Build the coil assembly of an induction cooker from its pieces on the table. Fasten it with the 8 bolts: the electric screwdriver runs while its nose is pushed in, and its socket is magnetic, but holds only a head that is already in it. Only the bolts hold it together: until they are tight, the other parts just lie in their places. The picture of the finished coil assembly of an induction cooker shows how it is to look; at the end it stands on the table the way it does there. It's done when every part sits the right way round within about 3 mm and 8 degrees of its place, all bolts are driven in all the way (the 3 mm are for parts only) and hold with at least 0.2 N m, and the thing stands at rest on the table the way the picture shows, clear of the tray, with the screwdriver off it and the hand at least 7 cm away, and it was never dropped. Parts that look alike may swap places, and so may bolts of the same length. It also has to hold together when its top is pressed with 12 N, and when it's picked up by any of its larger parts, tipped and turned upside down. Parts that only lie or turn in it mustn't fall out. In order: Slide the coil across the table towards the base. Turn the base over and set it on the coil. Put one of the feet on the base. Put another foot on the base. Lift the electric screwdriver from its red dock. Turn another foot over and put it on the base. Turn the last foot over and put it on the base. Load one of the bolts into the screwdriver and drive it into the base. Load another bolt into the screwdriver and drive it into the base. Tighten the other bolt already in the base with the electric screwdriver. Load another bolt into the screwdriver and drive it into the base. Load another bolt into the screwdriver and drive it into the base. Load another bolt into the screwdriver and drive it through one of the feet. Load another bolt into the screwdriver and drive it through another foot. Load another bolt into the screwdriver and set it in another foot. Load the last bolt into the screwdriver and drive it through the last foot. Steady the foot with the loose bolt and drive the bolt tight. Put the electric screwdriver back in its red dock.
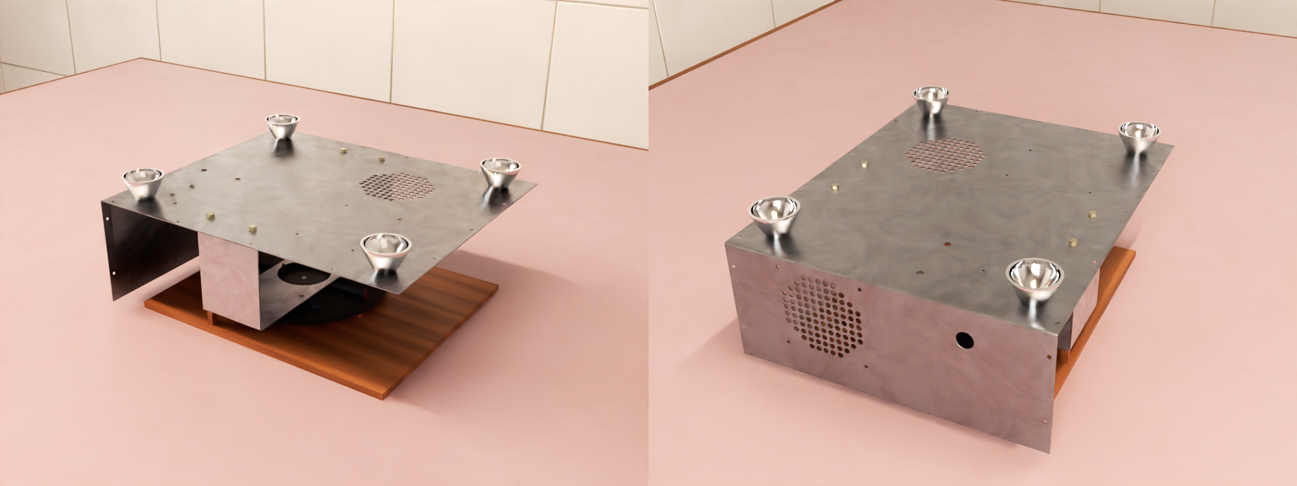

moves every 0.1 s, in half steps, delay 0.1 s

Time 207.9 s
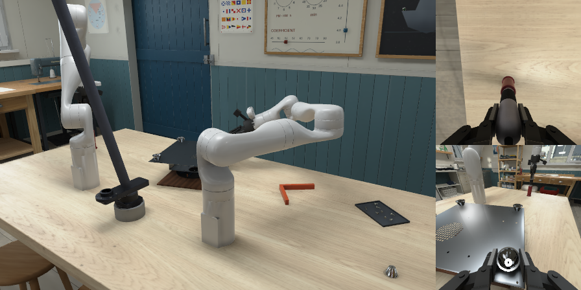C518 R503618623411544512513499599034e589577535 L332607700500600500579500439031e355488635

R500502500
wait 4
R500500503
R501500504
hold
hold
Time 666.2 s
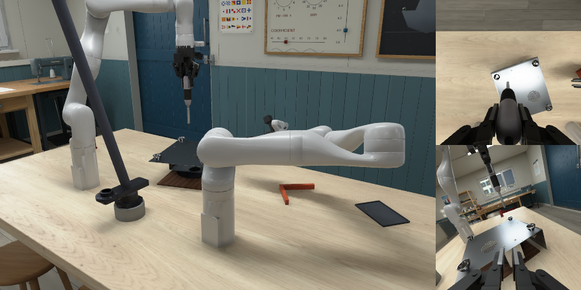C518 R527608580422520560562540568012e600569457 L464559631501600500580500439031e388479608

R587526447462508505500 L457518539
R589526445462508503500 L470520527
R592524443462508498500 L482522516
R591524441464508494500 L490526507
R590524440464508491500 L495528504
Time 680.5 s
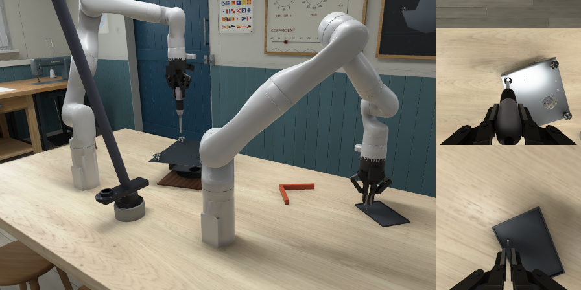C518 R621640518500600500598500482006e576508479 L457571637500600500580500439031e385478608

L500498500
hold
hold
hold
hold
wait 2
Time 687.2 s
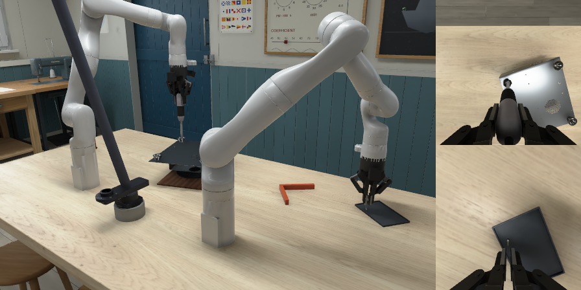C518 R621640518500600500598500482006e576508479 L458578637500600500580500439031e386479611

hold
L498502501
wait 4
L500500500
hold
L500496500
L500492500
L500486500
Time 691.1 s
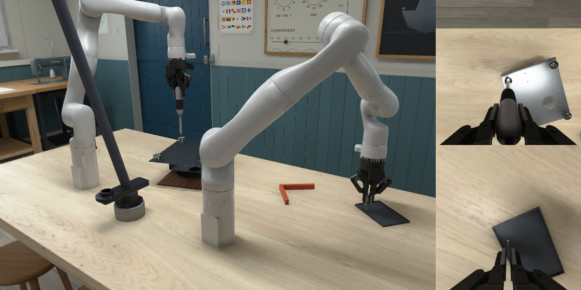C518 R621640518500600500598500482006e576508479 L457571637500600500580500439031e384478609

hold
hold
hold
hold
hold
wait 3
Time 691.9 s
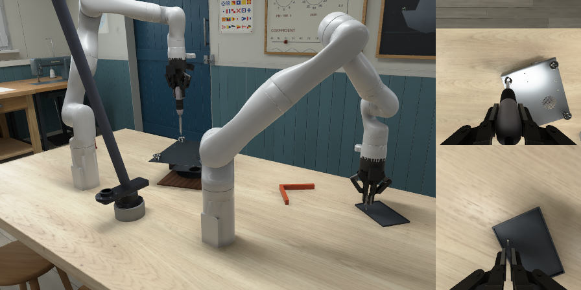C518 R621640518500600500598500482006e576508479 L457571637500600500580500439031e384478609

hold
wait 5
L500500500
L500504500
L502508499
L502516499
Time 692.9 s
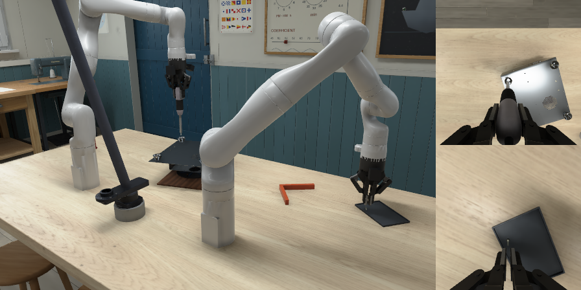C518 R621640518500600500598500482006e576508479 L457572637500600500580500439031e384478609

L502520499
L500518500
L502512499
L501508502
L500506500
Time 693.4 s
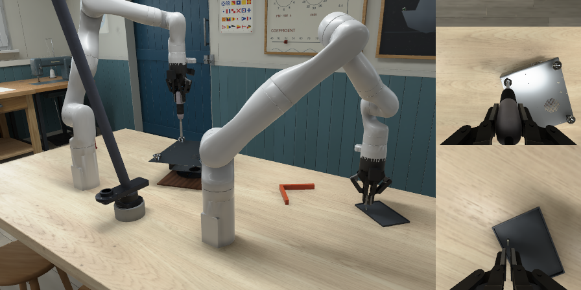C518 R621640518500600500598500482006e576508479 L457576637500600500580500439031e385479610

L500504500
L500504500
L500504500
hold
L502500499
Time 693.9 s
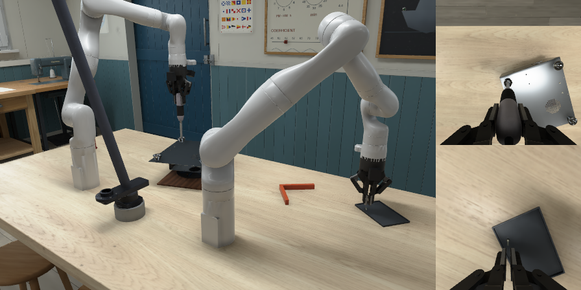C518 R621640518500600500598500482006e576508479 L457578637500600500580500439031e386479610

L502502499
hold
L500502500
hold
hold
hold
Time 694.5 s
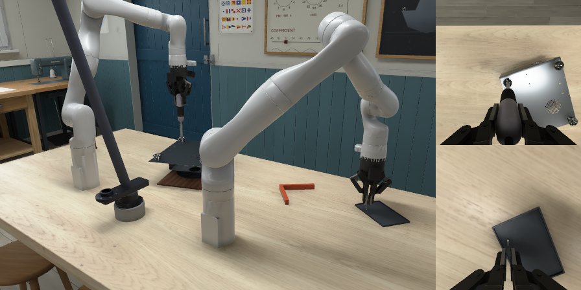C518 R621640518500600500598500482006e576508479 L457578637500600500580500439031e386479610

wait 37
R500500500500500500505
R500504503
R500508507
R501512512
R502514513
R503516510
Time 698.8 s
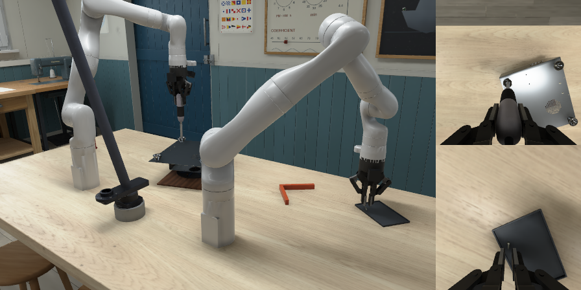C518 R621642519500600500598500482011e577510481 L457578637500600500580500439031e386479610

R501516509
R502512503
R501510502
hold
hold
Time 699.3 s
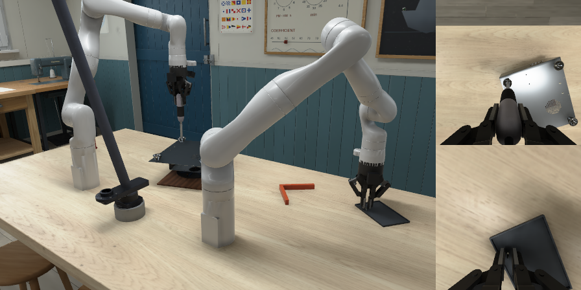C518 R621645521500600500598500482011e579511482 L457578637500600500580500439031e386479610

R502502499
R505502496
R510502497
R515502497
R515500497
R516500498
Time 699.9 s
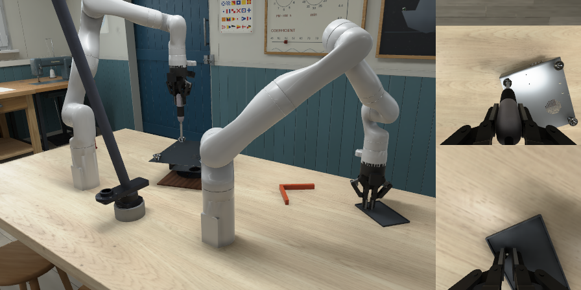C518 R624645520500600500598500482011e580513481 L457578637500600500580500439031e386479610

R515500497
R513502498
R513500498
R509500499
R506496498500502500500
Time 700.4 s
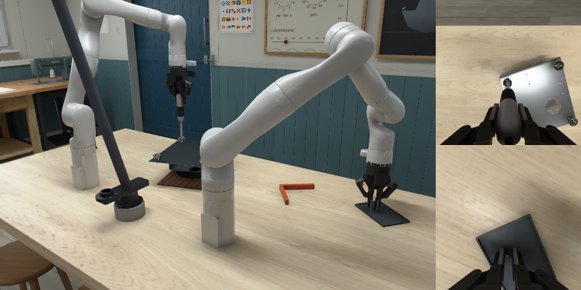C518 R627645520499600500598501482011e581514481 L457578637500600500580500439031e386479610

R502490499500506500500
R497486500500524497500
R493486497499544498500
R491490494500558500500e479476532
R490492493500564500500e473472552
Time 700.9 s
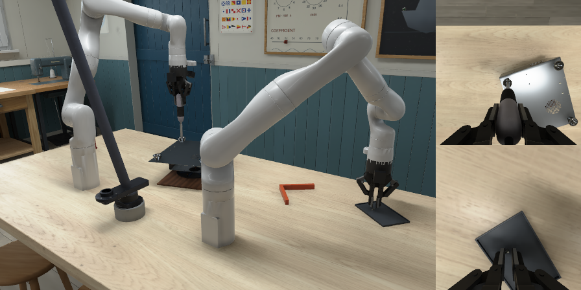C518 R627642519500600500592500460011e578510485 L457578637500600500580500439031e386479610

R491492494500566500500e471472563
R493492497500566500500
R494492495500566500500
R491494494500566500503
R492496496500556500500
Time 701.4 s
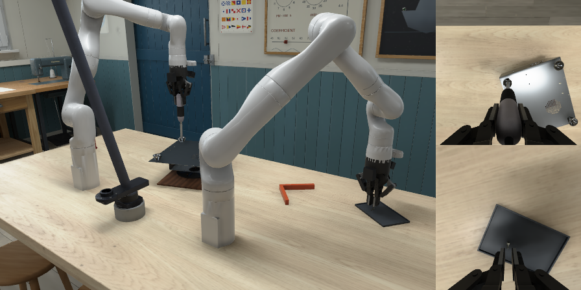C518 R624640517500600500545500411011e572505496 L457578637500600500580500439031e386479610

R495498496500542500497
R496500498500524500500
hold
hold
R500500500500500500500
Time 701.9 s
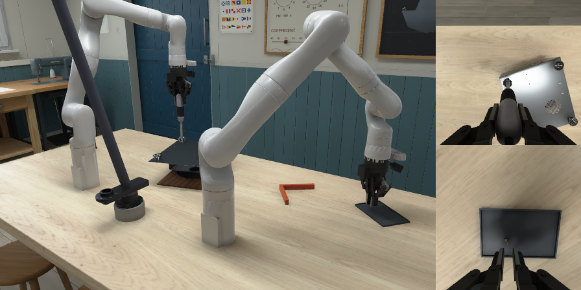C518 R623640517500600501526501403014e571504498 L457578637500600500580500439031e386479610

hold
R500500500
hold
hold
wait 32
R500502500500492500500
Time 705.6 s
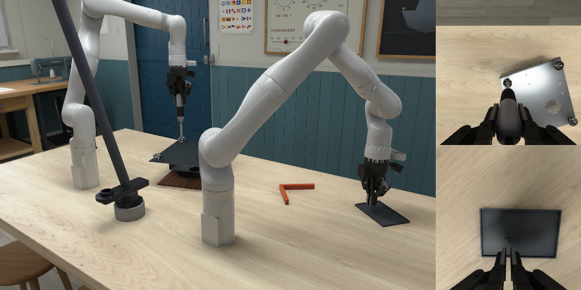C518 R623640517500600501526501403006e571504498 L457578637500600500580500439031e386479610

R501508502500484500500
R501514502498472501500
R500518500500464500500
R502520499500470500500
R500518497500484500500
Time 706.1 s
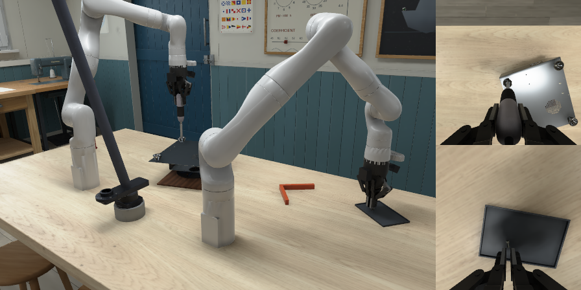C518 R623644517500600500548500412006e574507496 L457578637500600500580500439031e386479610

R501512502500492500500
R500508500
hold
hold
R500500500
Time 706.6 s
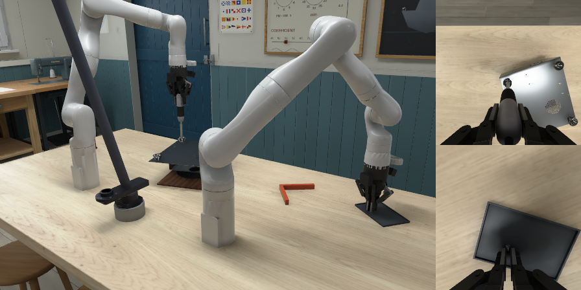C518 R623646517500600500551500414006e575508496 L457578637500600500580500439031e386479610

R500500500500500500494
hold
hold
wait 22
R500500500500500500505
R500496500 L498498501
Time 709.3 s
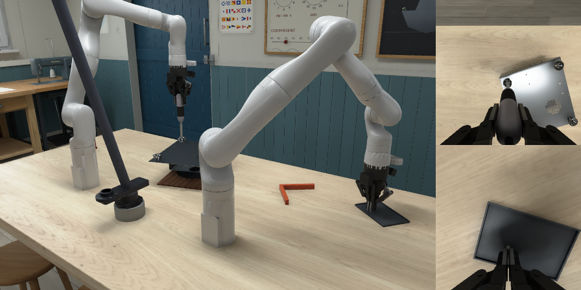C518 R623646517500600500551500414001e575508496 L457578637500600500580500439031e386479610

R498488501 L498500501
R495476504503500500500 L497500502
R487470509505500506500 L498500504
R471464518511498515500 L498500501
R455462530518496521500 L498500497
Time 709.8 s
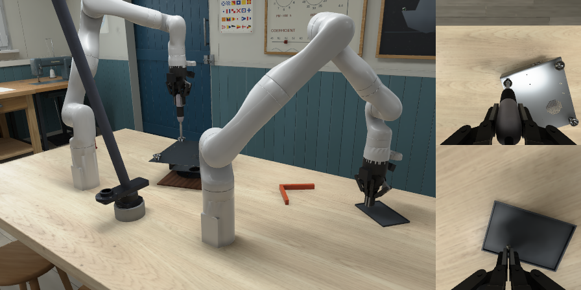C518 R620640519495600504552506415002e573505493 L457579637500600500580500439031e386479610

R436468541524494530500 L499500496
R422474552529492536500 L502498496
R411478557533488538500 L503500498
R409476559536486536500 L503500500
R409474559537486535500 L502500503
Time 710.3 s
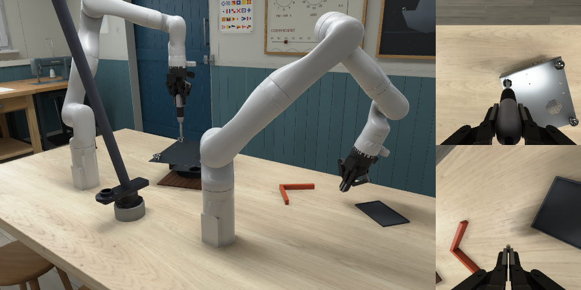C518 R597631534463588529552546428002e576508481 L457579637500600500580500439031e386479610

R410472560538484532500 L498500504
R412474559538482529500
R412478559539480523500 L496498498
R412478556540482521500 L499498496
R411474557542482517500 L502500496
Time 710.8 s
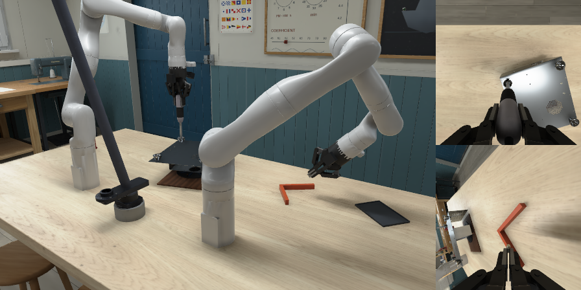C518 R574625550439564547548577458002e583517472 L457579637500600500580500439031e385479610

R411472557544480513500 L504500499
R414472558543480508500 L505498504
R412472559544482505500 L501498504
R411474557546482502500 L498498504
R412474556548484498500 L496498501
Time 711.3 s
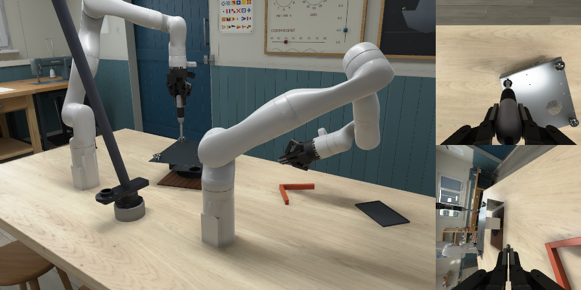C518 R552618564428542555548587497002e590530467 L457580637500600500580500439031e386479611

R414474555548484495500e532576479 L496498498
R414474555550486491500 L499500496
R416476554552486487500
R414476555553488484500 L504498499
R412478556553488481500 L504498502
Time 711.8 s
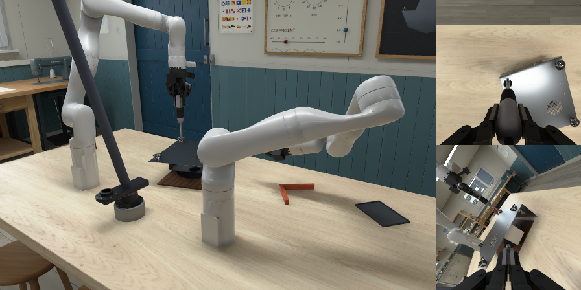C518 R530611579422523559554573542002e598551466 L457580637500600500580500439031e386479610

R412476556555490477500 L501500502
R414474555556492474500 L497502502
R416472554556492472500 L497504502
R417476553556492469500 L498508501
R420480550550494471500 L500510500
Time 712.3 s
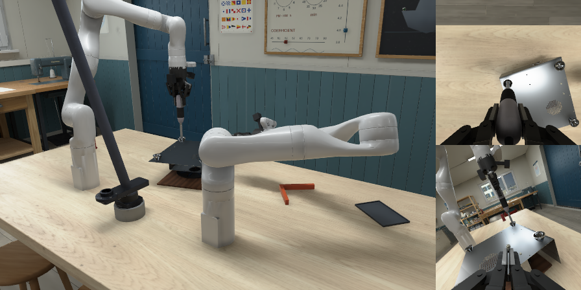C518 R507604594421511560560528575002e603574477 L457580637500600500580500439031e386479611

R425486550541496475500 L500512500
R439494542529498482500
R450502534517500490500
R468504524508500494500 L496508498
R478506514
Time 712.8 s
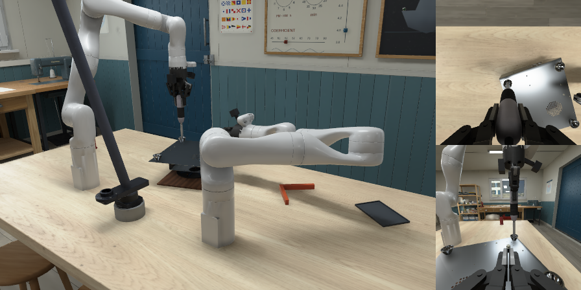C518 R492602604420509560560500580002e603585494 L457580637501600501580500439031e386479610

R491504509
hold
R500502500
hold
hold
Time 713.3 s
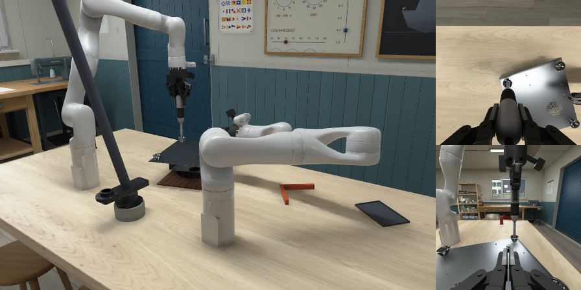C518 R491603605421509560560500580002e602585495 L457580637501600501580500440031e385479610

hold
hold
hold
hold
hold
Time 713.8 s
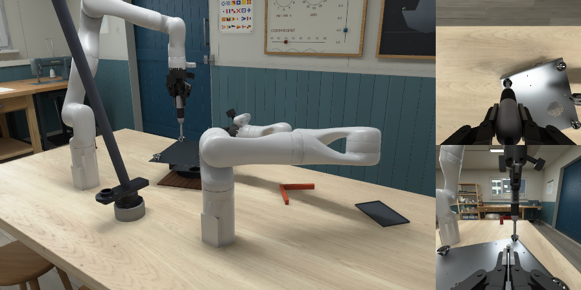C518 R491603605421509560560500580002e602585495 L457580637501600502580500440031e385479610

L500508497
hold
L499508496
hold
hold
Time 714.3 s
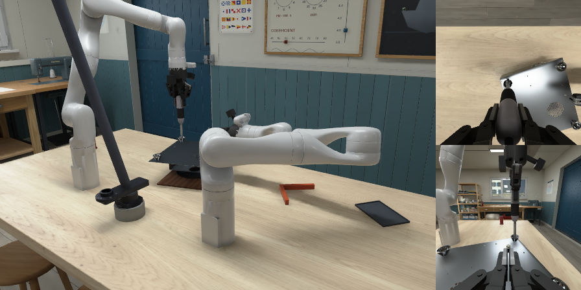C518 R491603605421509560560500580002e602585495 L457580637501600502580501440031e386479610

hold
hold
hold
hold
hold
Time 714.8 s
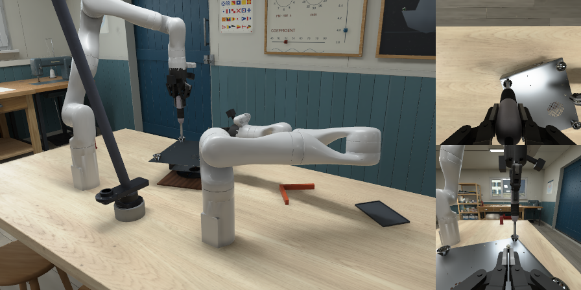C518 R491603605421509560560500580002e602585495 L457580637501600502580500439031e386479610

hold
L498508497
hold
hold
hold
hold
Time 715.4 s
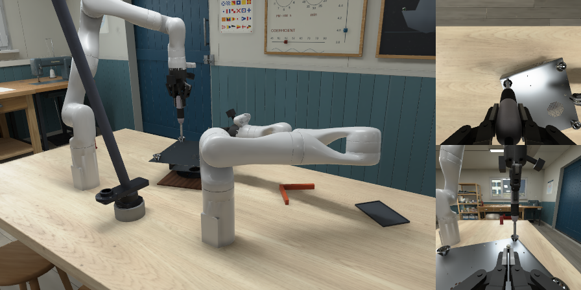C518 R491603605421509560560500580002e602585495 L457581637501600502580500440031e385479610

L499510498
hold
hold
hold
hold
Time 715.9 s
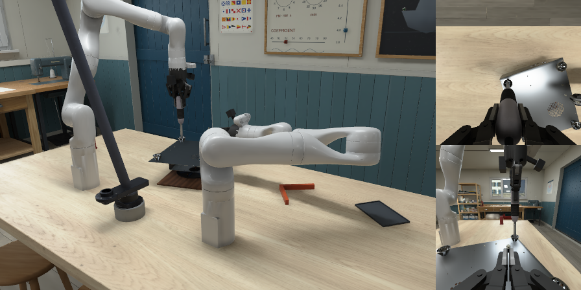C518 R491603605421509560560500580002e602585495 L457581637501600502580500440031e386479610

hold
hold
hold
hold
L498508497
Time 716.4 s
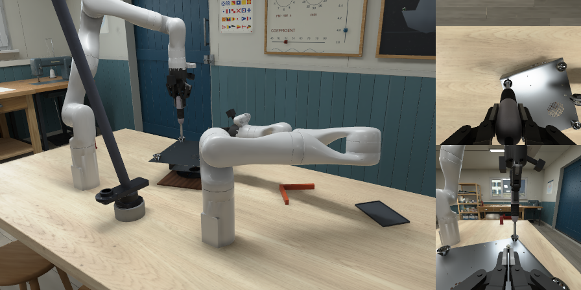C518 R491603605421509560560500580002e602585495 L457581638501600501580500440031e386479610

hold
hold
hold
hold
hold
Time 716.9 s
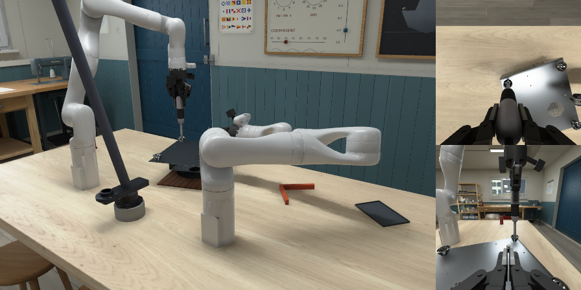C518 R491603605421509560560500580002e602585495 L457581638501600501580500439031e386479610

hold
hold
hold
hold
hold
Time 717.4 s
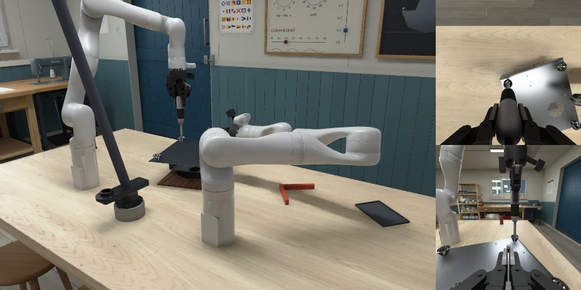C518 R491603605421509560560500580002e602585495 L457581637501600501580500440031e386479610

hold
hold
hold
L500510497
hold
